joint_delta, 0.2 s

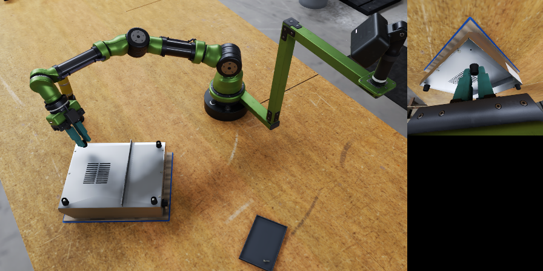R joints 34 71 69 46 -74 116 -143, 536 -33 115, -16 42 -89, -92 -39 -2, 16. Camera 634 804 997, -36 -55 -75, -83 56 -1

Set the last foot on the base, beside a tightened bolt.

R478517472434488528449484
